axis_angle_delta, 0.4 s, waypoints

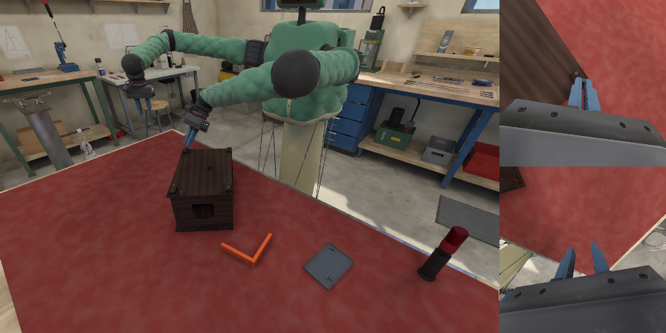R 676 -436 1042, 0 0 -100, 70 -71 0, 30. L 656 -155 968, 62 -1 -79, -1 -100 1, 6. Base. Camera 1141 603 1434, -63 -53 -56, -65 76 1

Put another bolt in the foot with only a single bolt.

right position: 0.0 0.0 0.0
left position: 0.0 0.0 -0.2; gripper: 0.0
